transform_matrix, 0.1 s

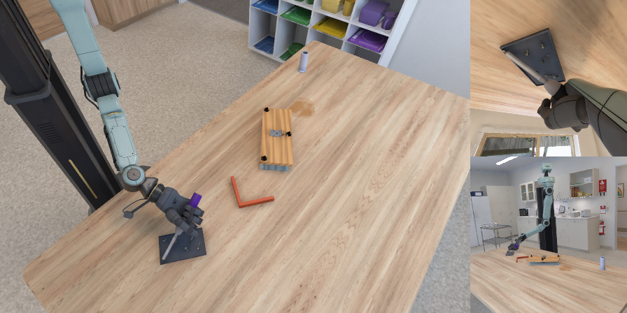R 262 -576 103, 49 -85 19, 46 6 -89, 0, tips 44 76 123, 27 49 77, 7 48 77, -13 45 71. Base. Camera 229 -986 945, 21 59 -78, 94 -34 0
matrix: -0.744 0.457 0.488 0.262 -0.519 0.064 -0.852 -0.576 -0.421 -0.887 0.190 0.103; gripper: 0.000; thumb: 0.044 0.076 0.123; index: 0.027 0.049 0.077; middle: 0.007 0.048 0.077; ring: -0.013 0.045 0.071
base: 0.000 0.000 0.000

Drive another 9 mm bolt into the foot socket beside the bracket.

matrix: -0.743 0.371 0.557 0.269 -0.525 0.193 -0.829 -0.575 -0.415 -0.908 0.051 0.094; thumb: 0.044 0.077 0.123; index: 0.028 0.056 0.070; middle: 0.007 0.056 0.073; ring: -0.013 0.046 0.069
